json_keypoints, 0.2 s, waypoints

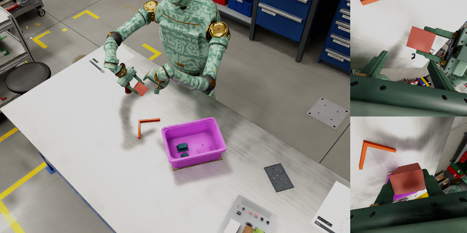R 554 -13 234, -23 58 -78, -93 10 35, 54. L 528 67 284, -12 -62 -78, 23 -78 59, 85. Base. Camera 1486 947 1521, -51 -39 -76, -56 83 -6
{"right": {"points": [581.4, -83.2, 327.1, 587.9, -17.0, 220.6, 519.1, -9.6, 246.7]}, "left": {"points": [542.2, 141.5, 377.5, 540.1, 26.2, 315.3, 515.7, 107.9, 253.7]}, "base": [0.0, 0.0, 0.000]}

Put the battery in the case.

{"right": {"points": [560.5, -63.5, 327.8, 562.0, 15.0, 231.8, 501.6, 11.6, 248.6]}, "left": {"points": [541.3, 141.2, 376.3, 540.5, 25.8, 314.2, 515.7, 107.3, 252.3]}, "base": [0.0, -0.2, 0.000]}
